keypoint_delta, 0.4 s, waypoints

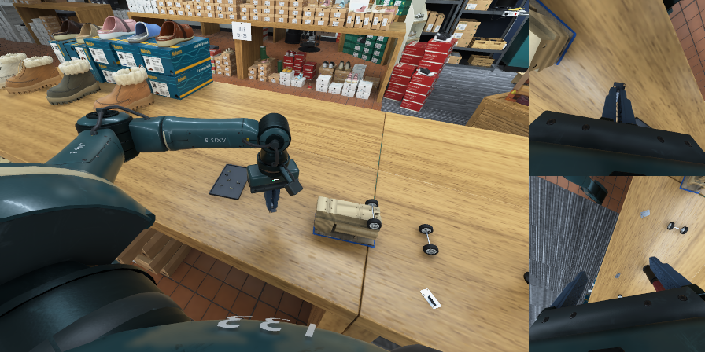R 445 217 57, -1 100 -1, -17 1 98, 110. L 19 437 378, 0 100 1, -97 0 -24, 5. Base. Head 35 42. Camera 502, 0 67 74, 100 0 0

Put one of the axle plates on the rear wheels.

R500500500 L553446493511500489490500507 B500500500 E499500
